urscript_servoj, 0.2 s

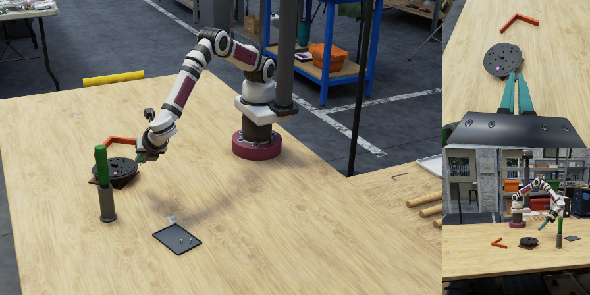R joints -33 54 79 -68 90 -53, 430 98 862, 10 -70 -70, -98 6 -20, 6. Camera 764 1471 1605, -35 -82 -45, -92 40 -1
servoj([-0.5827, 0.9460, 1.3704, -1.1820, 1.5683, -0.9335])
rq_move(235)

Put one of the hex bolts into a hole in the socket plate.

servoj([-0.5657, 0.9287, 1.4964, -1.3032, 1.5087, -0.9414])
rq_move(255)
